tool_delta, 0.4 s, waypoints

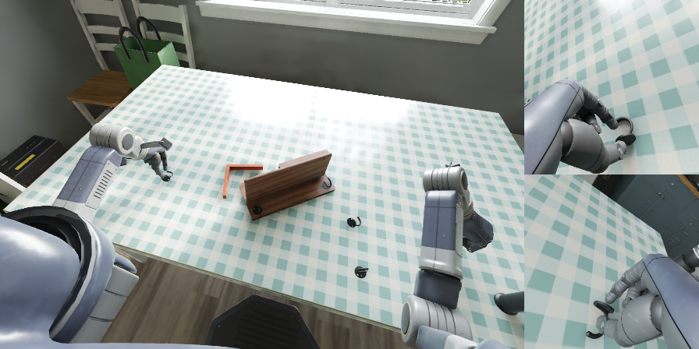R 542 593 221, 12 99 -7, 85 -14 -51, 8, tips 15 30 125, 16 63 125, 6 44 74, -10 40 66, -21 40 59. L -330 573 445, 0 99 -16, 3 -16 -99, 8, tips 15 -31 124, 16 -63 126, 7 -44 74, -10 -41 66, -22 -39 59. Base. Head 15 53. Camera 623, 0 80 60, 100 0 0

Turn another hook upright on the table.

R500500500500500500499t500500500i500500500m500500499r500500500l500500500 L500496520501500500501t500500500i500500500m500500500r500500500l500500500 B500500500
